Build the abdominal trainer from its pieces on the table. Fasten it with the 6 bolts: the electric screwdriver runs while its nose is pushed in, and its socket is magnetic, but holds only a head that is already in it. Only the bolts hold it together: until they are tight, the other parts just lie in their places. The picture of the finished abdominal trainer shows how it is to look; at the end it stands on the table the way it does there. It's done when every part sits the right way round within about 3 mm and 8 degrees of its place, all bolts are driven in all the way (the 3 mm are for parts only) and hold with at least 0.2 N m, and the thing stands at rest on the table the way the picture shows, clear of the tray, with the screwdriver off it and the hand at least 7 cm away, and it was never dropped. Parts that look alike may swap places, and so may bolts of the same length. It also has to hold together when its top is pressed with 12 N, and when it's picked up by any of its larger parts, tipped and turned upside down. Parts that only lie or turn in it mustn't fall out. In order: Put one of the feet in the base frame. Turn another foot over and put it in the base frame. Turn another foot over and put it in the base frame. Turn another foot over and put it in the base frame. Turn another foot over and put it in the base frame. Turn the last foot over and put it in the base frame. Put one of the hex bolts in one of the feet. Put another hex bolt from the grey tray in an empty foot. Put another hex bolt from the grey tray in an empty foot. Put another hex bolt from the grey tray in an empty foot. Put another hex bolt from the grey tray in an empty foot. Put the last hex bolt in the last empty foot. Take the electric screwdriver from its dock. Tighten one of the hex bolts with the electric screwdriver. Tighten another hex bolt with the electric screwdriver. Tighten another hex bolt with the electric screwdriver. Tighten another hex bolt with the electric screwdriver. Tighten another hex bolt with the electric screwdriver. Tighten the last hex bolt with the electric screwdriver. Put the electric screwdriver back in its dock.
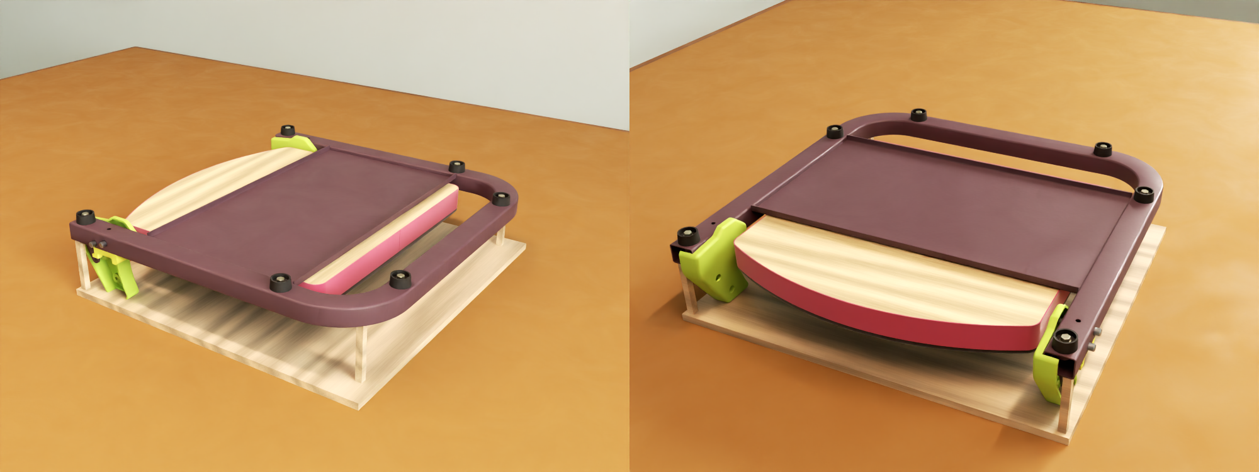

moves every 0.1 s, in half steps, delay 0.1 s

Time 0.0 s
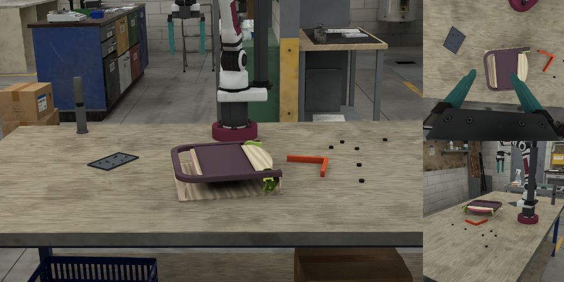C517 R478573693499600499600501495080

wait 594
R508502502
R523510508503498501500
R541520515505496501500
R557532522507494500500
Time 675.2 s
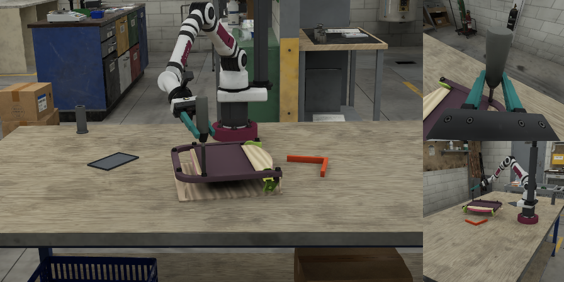C517 R493615620543542420412501453034

hold
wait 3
R503502501
hold
R504502502
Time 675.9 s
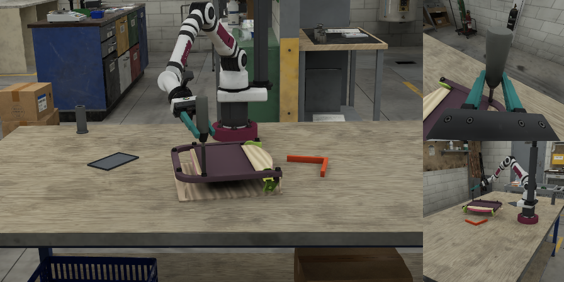C517 R494615620543542420412501453034

R505502504
R502502503
hold
R498502501
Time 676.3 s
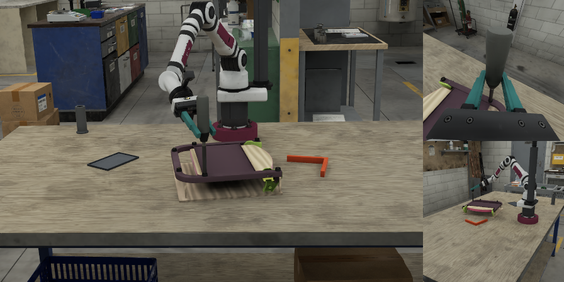C517 R494615621543542420412501453034

hold
R499502498
hold
R501502497
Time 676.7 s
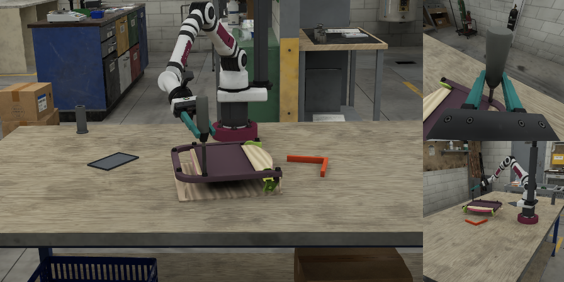C517 R494615620544542421412502453034

R502500499
hold
R503500501
hold
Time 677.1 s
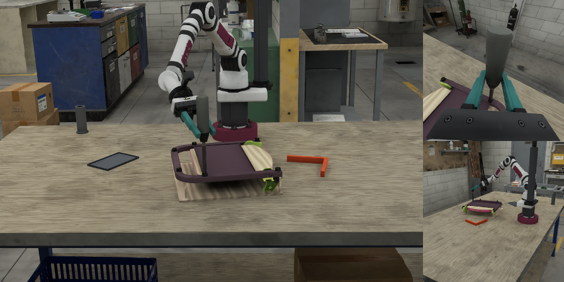C517 R494615620543542421412501453034

R501500502
hold
R500500500
hold
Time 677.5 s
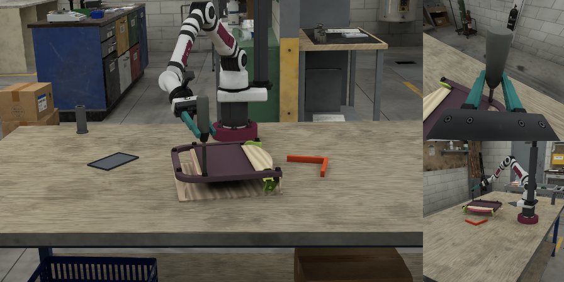C517 R494615620543542420412501453034

R500500500
hold
hold
hold
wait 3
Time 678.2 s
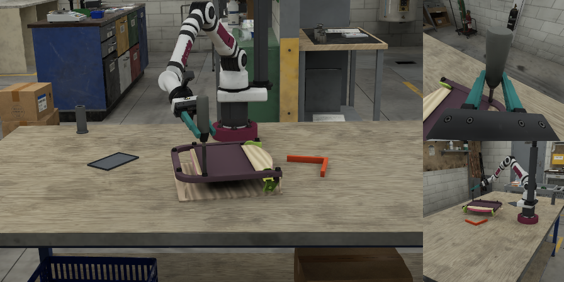C517 R494615620543542420412501453034

hold
hold
hold
hold
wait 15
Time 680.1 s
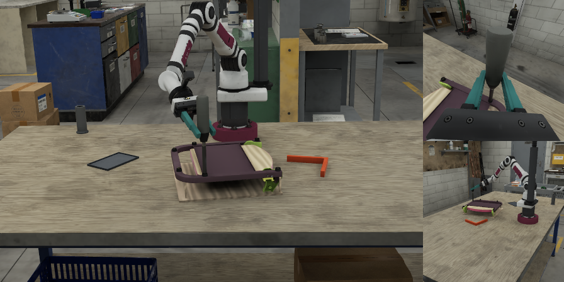C517 R494615620543542420412501453034

hold
hold
hold
hold
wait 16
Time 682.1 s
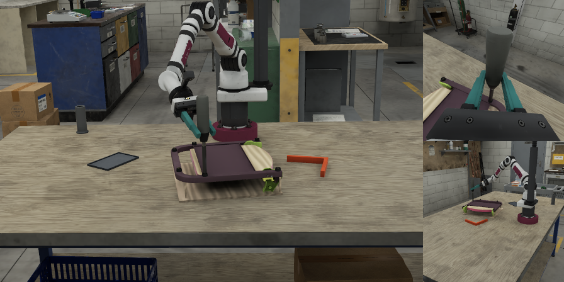C517 R494615620543542420412501453034

hold
hold
hold
hold
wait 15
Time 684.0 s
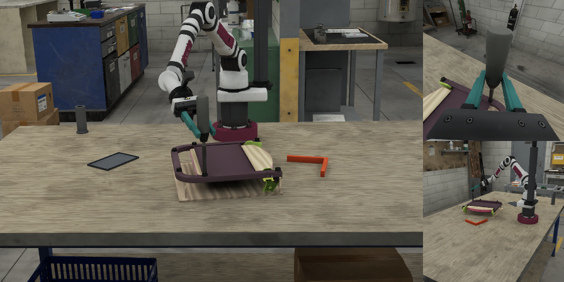C517 R494615620543542420412501453034

hold
hold
hold
hold
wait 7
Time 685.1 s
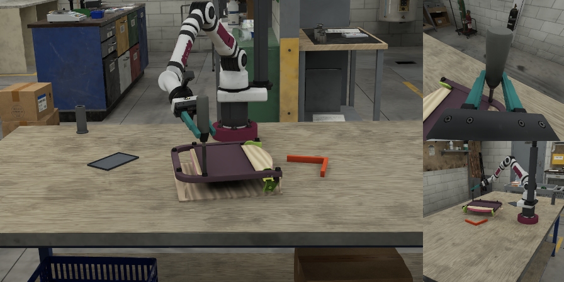C517 R494615620543542420412501453034

hold
hold
hold
hold
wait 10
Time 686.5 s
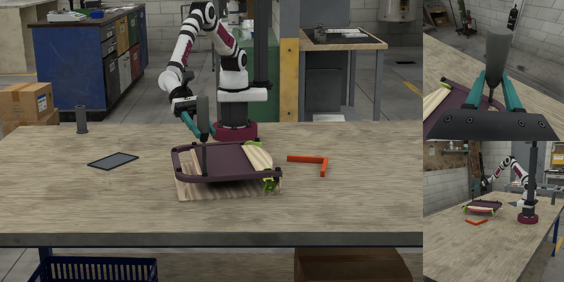C517 R494615620543542420412501453034

hold
hold
hold
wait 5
R499502498
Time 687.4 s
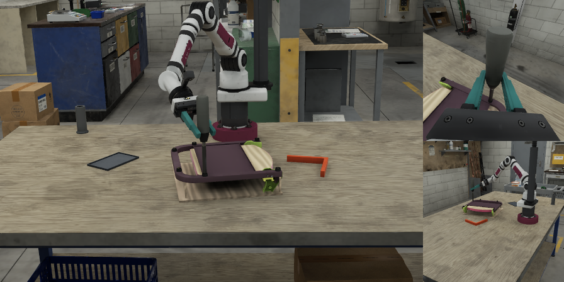C517 R494615620543542420412501453034

R501502497
hold
R503500501
R503500501
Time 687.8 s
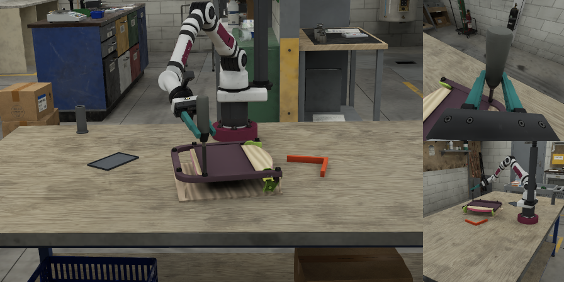C517 R494615620543543421412501453034

R503500501
R501500502
R499500503
R498502504
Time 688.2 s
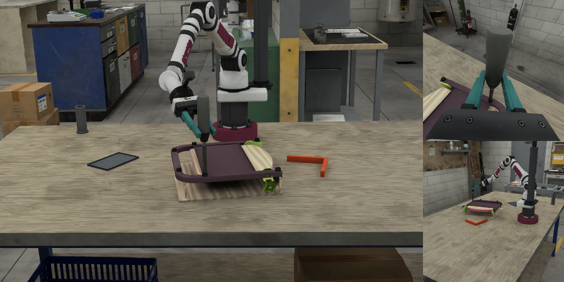C517 R494615621543542420412501453034

hold
R498502501
R497502499
hold
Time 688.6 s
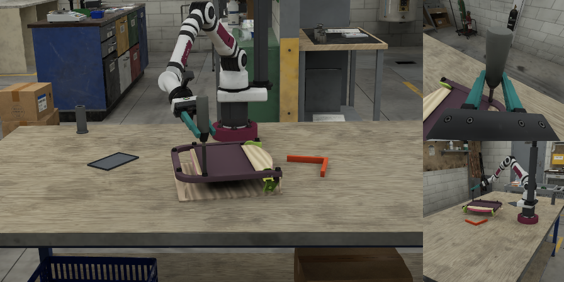C517 R494615621544542420412501453034

R499502498
R501500497
R501500497
R501500497
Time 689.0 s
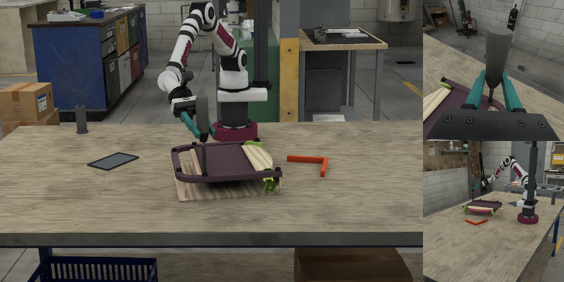C517 R494615620544542421412502453034

R502500499
R501500502
hold
hold
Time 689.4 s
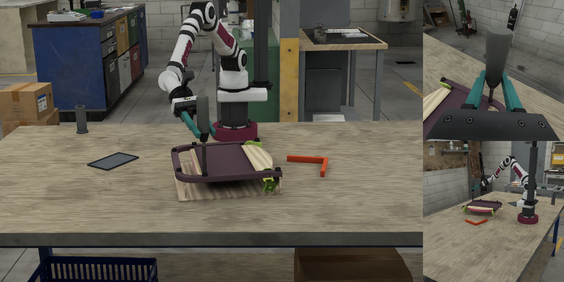C517 R494615620543542420412501453034

hold
hold
hold
hold
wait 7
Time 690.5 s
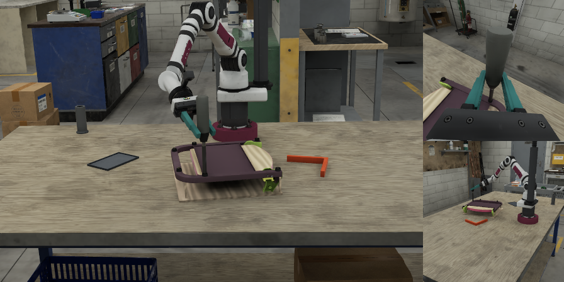C517 R494615620543542420412501453034

hold
hold
hold
hold
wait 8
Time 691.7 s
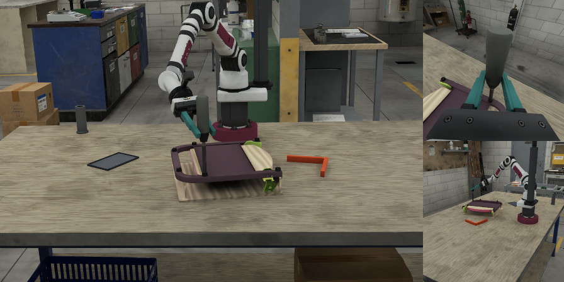C517 R494615620543542420412501453034

hold
hold
hold
hold
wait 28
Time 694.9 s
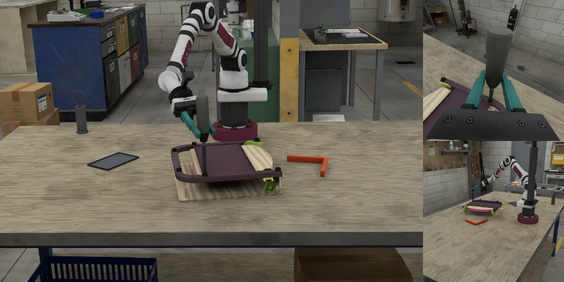C517 R494615620543542420412501453034

hold
hold
hold
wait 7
R500504500
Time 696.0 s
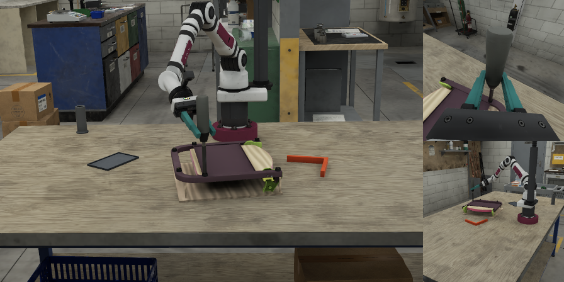C517 R494615620543542420412501453034

hold
R500506500
hold
hold
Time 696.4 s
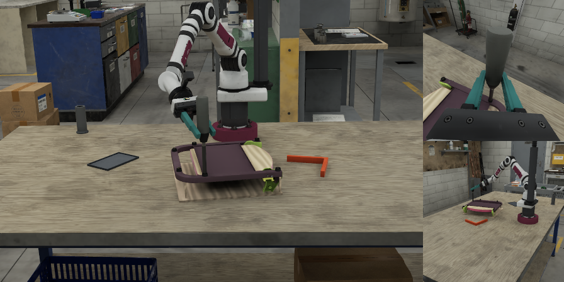C517 R494616620544542420412502453034

hold
R500506500
hold
hold
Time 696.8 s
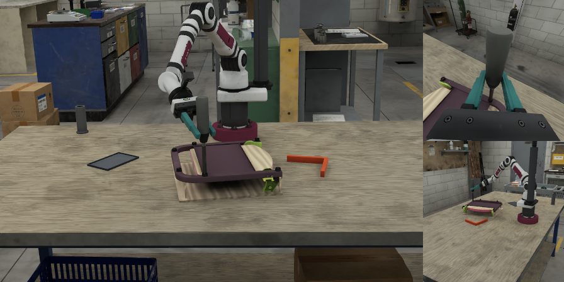C517 R494616620544542420412502453034

hold
hold
hold
R502506499
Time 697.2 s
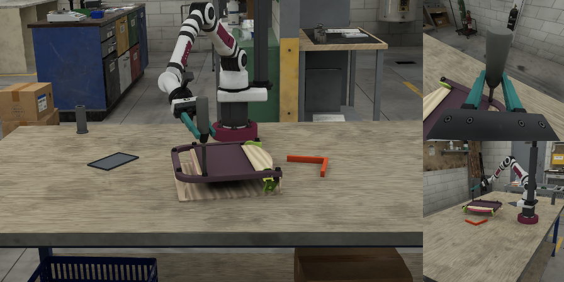C517 R494616620544542420412502453034

hold
hold
R500504500
hold
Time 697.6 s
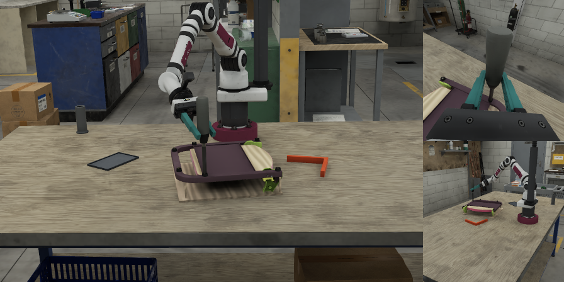C517 R494616620543542421412501453034

R500506500
hold
hold
hold
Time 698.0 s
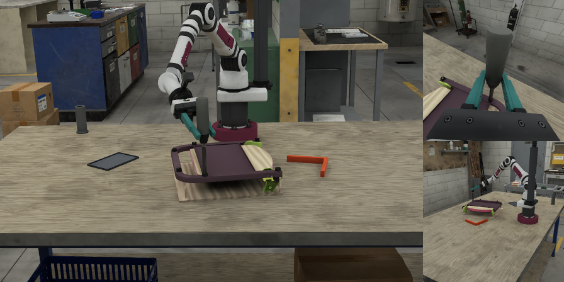C517 R494616620544542420412502453034

hold
hold
hold
hold
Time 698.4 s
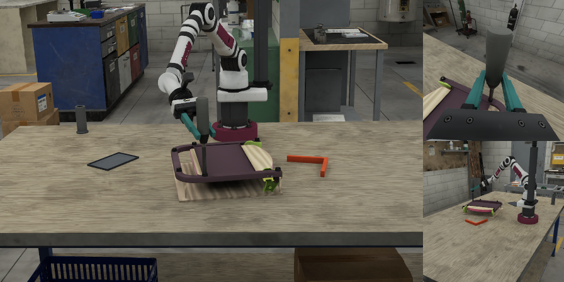C517 R494616620544542420412502453034

hold
hold
hold
hold
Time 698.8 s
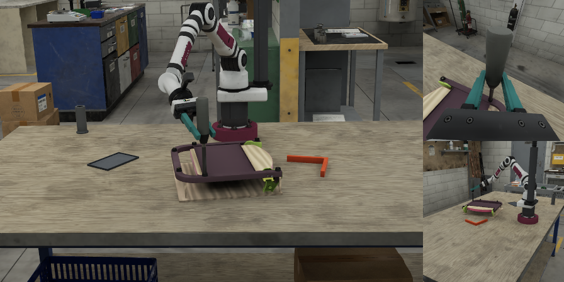C517 R494616620544542420412502453034

hold
hold
R500506500
hold
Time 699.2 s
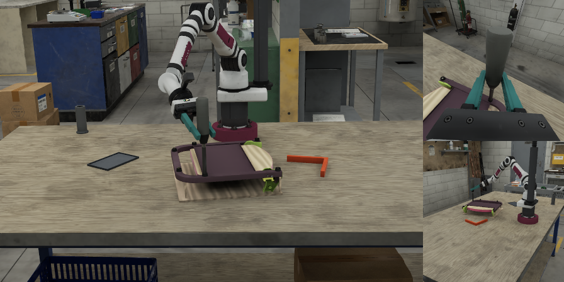C517 R494616620544542420412502453034

hold
R500506500
hold
hold
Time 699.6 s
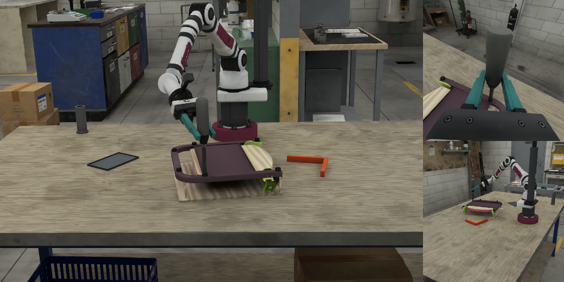C517 R494617620544542420412502453034

R502506499
hold
R500506500
R500506500
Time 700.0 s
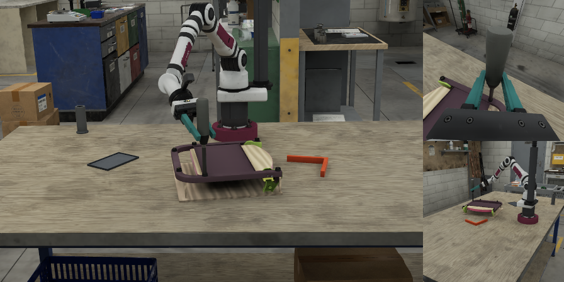C517 R494617620544542421412501452034

hold
hold
R502508499
hold
hold
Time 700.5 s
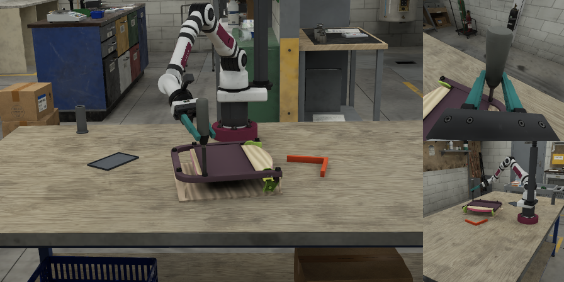C517 R494617620544542420412502453034

R500506500
hold
hold
hold
hold
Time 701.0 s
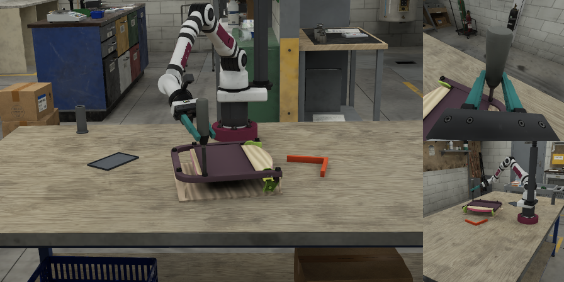C517 R494617620544542420412502453034

hold
hold
hold
hold
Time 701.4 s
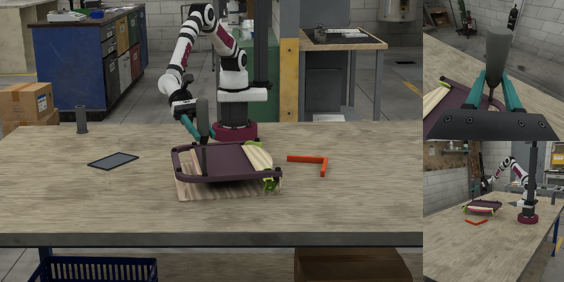C517 R494617620544542420412502453034

hold
hold
hold
hold
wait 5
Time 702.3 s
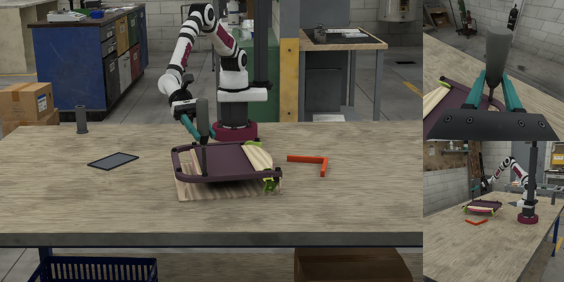C517 R494617620544542420412502453034

hold
hold
hold
hold
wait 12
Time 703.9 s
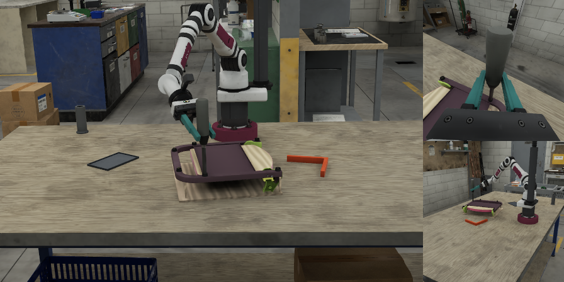C517 R494617620544542420412502453034

hold
hold
hold
hold
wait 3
